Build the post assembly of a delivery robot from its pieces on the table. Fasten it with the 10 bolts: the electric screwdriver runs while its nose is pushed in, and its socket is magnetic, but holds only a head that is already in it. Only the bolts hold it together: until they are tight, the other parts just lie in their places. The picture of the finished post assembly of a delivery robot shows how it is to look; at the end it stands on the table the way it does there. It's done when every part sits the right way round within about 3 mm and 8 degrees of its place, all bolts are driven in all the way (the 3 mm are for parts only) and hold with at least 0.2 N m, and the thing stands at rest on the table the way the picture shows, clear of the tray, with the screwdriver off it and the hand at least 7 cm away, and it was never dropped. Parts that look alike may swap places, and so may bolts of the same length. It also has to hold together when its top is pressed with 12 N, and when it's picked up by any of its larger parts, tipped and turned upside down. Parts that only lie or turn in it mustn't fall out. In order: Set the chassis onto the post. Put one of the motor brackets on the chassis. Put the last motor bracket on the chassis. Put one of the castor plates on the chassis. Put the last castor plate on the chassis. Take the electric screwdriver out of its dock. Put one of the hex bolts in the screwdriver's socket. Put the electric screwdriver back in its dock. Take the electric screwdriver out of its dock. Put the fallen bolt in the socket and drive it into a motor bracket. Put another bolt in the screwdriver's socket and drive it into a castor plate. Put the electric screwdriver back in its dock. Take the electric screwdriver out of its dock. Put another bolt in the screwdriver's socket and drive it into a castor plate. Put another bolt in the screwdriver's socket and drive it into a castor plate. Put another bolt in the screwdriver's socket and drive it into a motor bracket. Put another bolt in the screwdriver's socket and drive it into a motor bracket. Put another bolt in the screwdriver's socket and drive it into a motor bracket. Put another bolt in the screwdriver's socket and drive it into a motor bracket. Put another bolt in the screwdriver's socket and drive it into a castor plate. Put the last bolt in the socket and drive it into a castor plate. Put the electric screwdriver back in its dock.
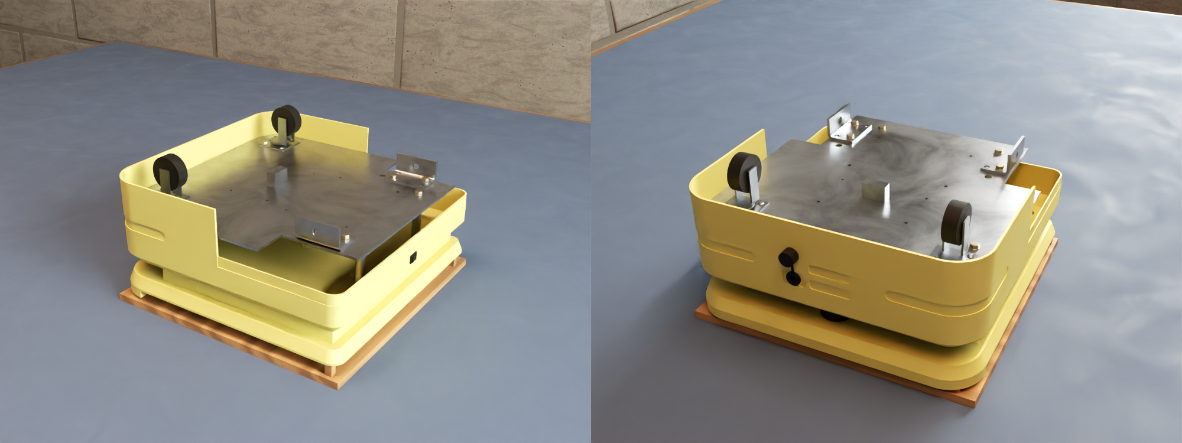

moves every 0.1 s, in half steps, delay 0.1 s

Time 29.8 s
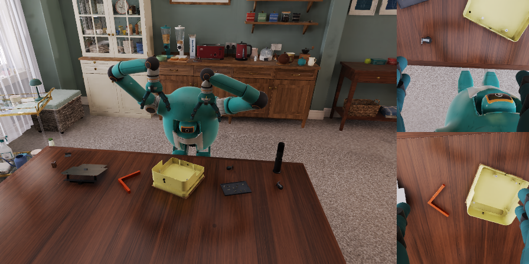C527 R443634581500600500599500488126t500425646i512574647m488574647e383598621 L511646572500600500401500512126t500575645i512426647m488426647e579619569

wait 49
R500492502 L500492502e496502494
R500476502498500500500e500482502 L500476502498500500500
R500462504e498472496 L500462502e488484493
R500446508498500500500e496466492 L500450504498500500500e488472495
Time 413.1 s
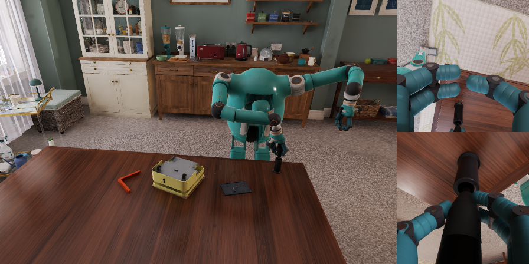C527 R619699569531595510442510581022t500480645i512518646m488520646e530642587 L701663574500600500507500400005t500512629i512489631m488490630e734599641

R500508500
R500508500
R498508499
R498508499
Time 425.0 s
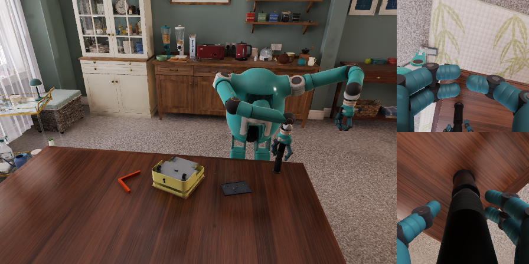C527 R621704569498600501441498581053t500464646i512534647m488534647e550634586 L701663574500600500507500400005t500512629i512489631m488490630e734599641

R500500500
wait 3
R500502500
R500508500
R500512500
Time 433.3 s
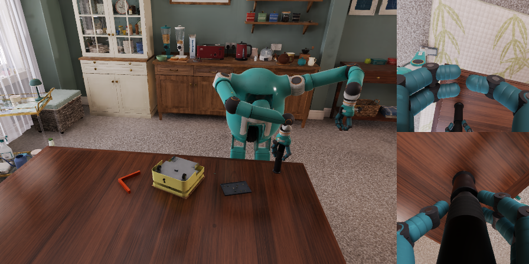C527 R620705569498600501441499581033t500475645i512525647m488525647e549633586 L701663575500600500507500400005t500512629i512489631m488490630e734599641

Rt500504500i500499500m500495500
Rt500504500m500495500
Ri500496499m500498499
R498512499t500514495i500486496m500489496
Rt500525488i500477492m500479492
Rt500530484i500473489m500475490
R498510499
Rt500530484i500473489m500475490
hold
R498512499
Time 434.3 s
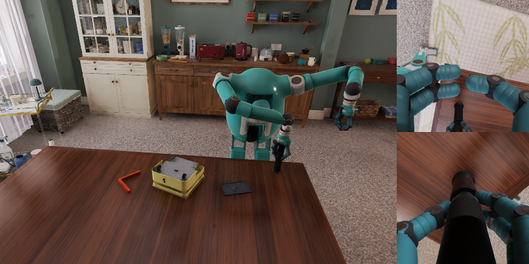C527 R620705569498600501441498580023t500480645i512521647m488519646e549633586 L701663575500600500507500400005t500512629i512489631m488490630e734599641

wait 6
R498508499
R499504497
R499496497
R498484499
R498464499
R500446500m500476489
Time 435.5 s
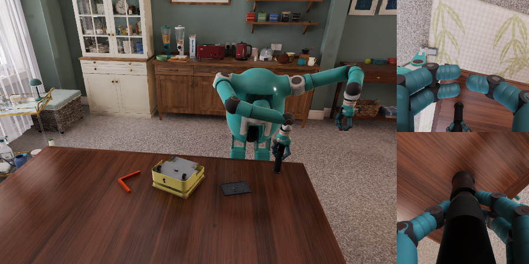C527 R620704569498600501441498580023t500480645i512521647m488519646e549633586 L701663574500600500507500400005t500512629i512489631m488490630e734599642

R501436503
R501430503
R501430503
R502432501
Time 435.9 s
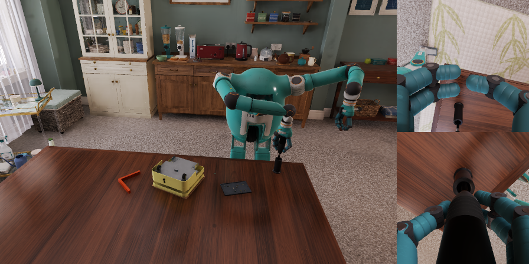C527 R620690569498600500441499581023t500480645i512521647m488519646e548625585 L701663574500600500507500400005t500512629i512489631m488490630e734599642

R501444498
R499460497
R499478497
hold
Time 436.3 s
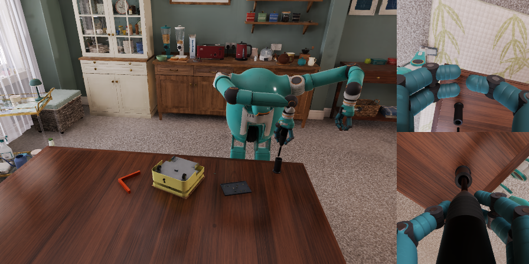C527 R620678569498600500441499581023t500480645i512521647m488519646e548618585 L701663574500600500507500400005t500512629i512489631m488490630e734599642

R500498500
hold
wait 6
R499494502
R502482501
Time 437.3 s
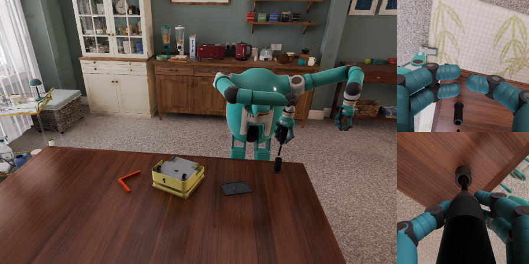C527 R620677569498600501441498581023t500480645i512521647m488519646e548618585 L701663574500600500507500400005t500512629i512489631m488490630e734599642

R502472501
R502470501
R501476503
R499486502
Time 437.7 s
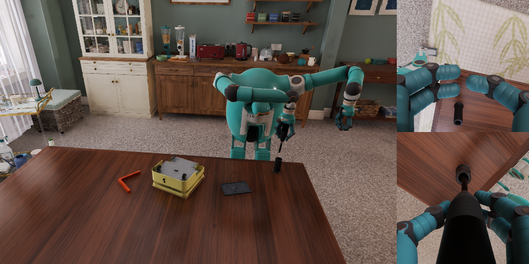C527 R620672569498600501441499581023t500480645i512521647m488519646e548615585 L701663574500600500507500400005t500512629i512489631m488490630e734599642

hold
R500498500
hold
B500499500
B501495500
B501488500
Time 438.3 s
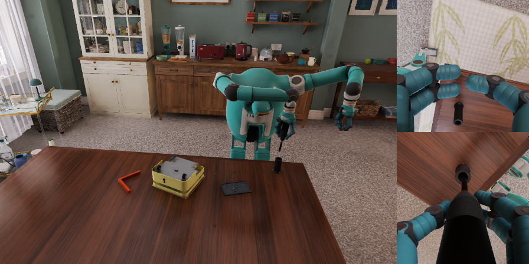C527 R620671569498600501441498581023t500480645i512521647m488519646e548614586 L701663574500600500507500400005t500512629i512489631m488490630e734599641

B502480500
B503474500
B504470501
B504468501
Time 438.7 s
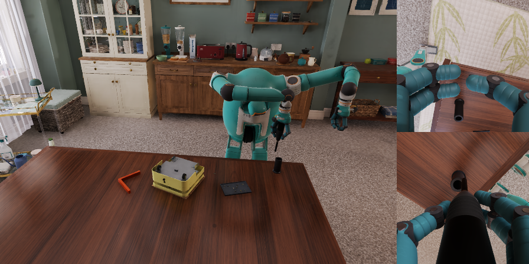C527 R612671569498600501441498581023t500480645i512521647m488519646e540614585 L694663574500600500507500400005t500512629i512489631m488490630e726599641

B503469500
B503472500
B503478500
B502484501
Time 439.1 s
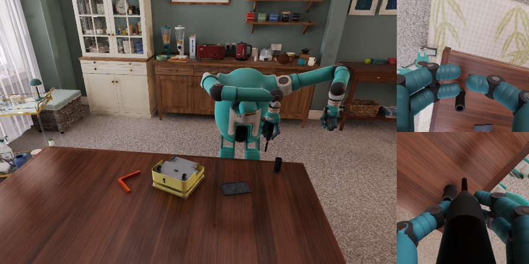C527 R597671569499600501441499580023t500480645i512521647m488519646e524614585 L678663574500600500507500400005t500512629i512489631m488490630e710599641

B501492500
B501497500
B502496500
B505492500
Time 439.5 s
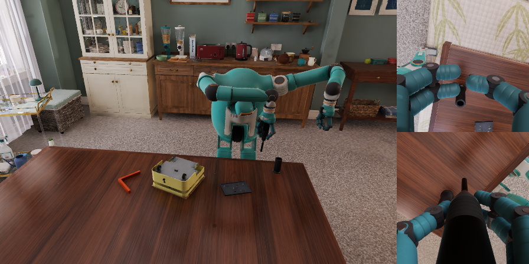C527 R594671569498600501441499580023t500480645i512521647m488519646e522614585 L675663574500600500507500400005t500512629i512489631m488490630e708599641

B508486500
B510481500
B512477500
B515474500
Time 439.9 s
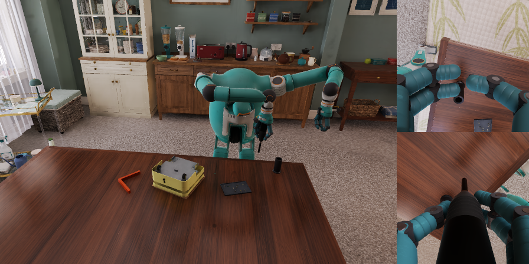C527 R588671566498600501441498580023t500480645i512521647m488519646e516614582 L670663572500600500507500400005t500512629i512489631m488490630e702599639

B516471499
B517469499
B519467500
B520465500
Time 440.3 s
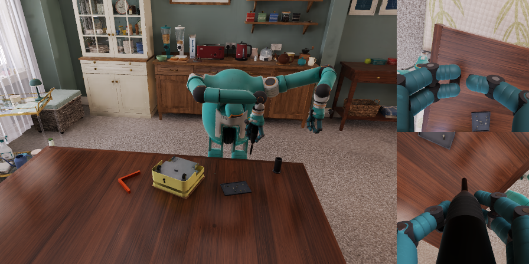C527 R575671560498600501441498581023t500480645i512521647m488519646e503614577 L656663566500600500507500400005t500512629i512489631m488490630e689599633

B520463500
B521463499
B521463499
B520465500
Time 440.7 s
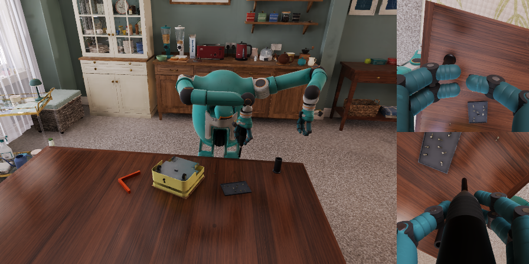C527 R558671553498600501441498581023t500480645i512521647m488519646e486614569 L639663558500600500507500400005t500512629i512489631m488490630e672599625

B519466500
B517468500
B516471500
B515474500
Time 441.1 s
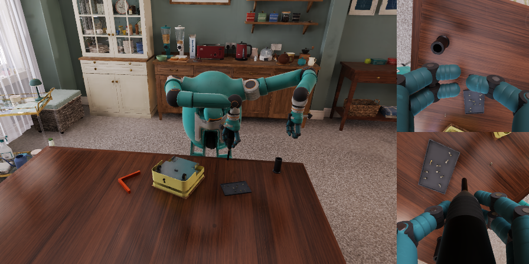C527 R542671546498600501441498581023t500480645i512521647m488519646e470614562 L623663551500600500507500400005t500512629i512489631m488490630e656599618

B513477499
B510481499
B508485500
B506490500
